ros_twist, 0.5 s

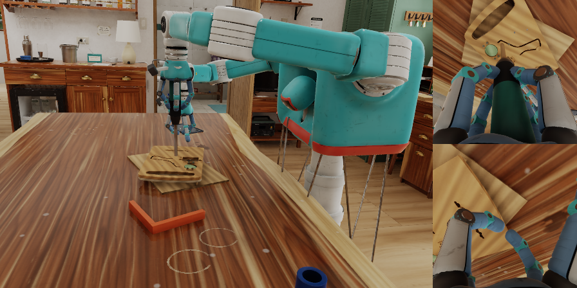R 453 -204 830, 0 1 -100, -97 -25 0, 7, tips 0 -10 111, 96 0 109, 0 10 111, -92 0 112. L 471 -1 974, 0 -4 -100, 100 3 0, 21, tips 0 18 122, 17 0 122, 0 -17 122, -17 0 122. Base. Camera 477 953 1166, -12 -95 -30, -99 12 5

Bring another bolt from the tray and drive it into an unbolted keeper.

right_twist: {linear: {x: -0.030, y: -0.225, z: 0.002}, angular: {x: 0.02, y: 0.01, z: -0.18}}
right_gripper: {position: 0.007}
right_thumb: {thumb_x: 0.000, thumb_y: 0.000, thumb_z: 0.000}
right_index: {index_x: 0.000, index_y: 0.000, index_z: 0.000}
right_middle: {middle_x: 0.000, middle_y: 0.000, middle_z: 0.000}
right_ring: {ring_x: 0.000, ring_y: 0.000, ring_z: 0.000}
left_twist: {linear: {x: -0.001, y: -0.025, z: -0.004}, angular: {x: 0.00, y: 0.00, z: 0.00}}
left_gripper: {position: 0.006}
left_thumb: {thumb_x: 0.000, thumb_y: 0.000, thumb_z: 0.000}
left_index: {index_x: -0.002, index_y: 0.000, index_z: 0.000}
left_middle: {middle_x: 0.000, middle_y: 0.000, middle_z: 0.000}
left_ring: {ring_x: 0.000, ring_y: 0.000, ring_z: 0.000}
cmd_vel: {linear: {x: 0.000, y: 0.000}, angular: {z: 0.000}}
